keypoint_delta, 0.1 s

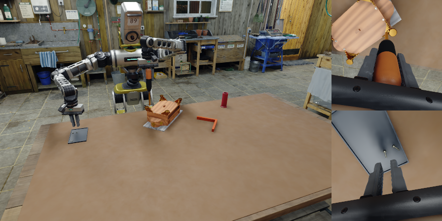R -527 593 1043, 0 100 -1, -100 0 -2, 15. L -102 358 1161, 0 100 0, -96 0 -29, 33. Base. Camera 1407, 0 44 90, 100 0 0

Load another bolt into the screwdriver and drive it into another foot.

R500515500494499500506499500 L499503500531500509469500491 B500500500
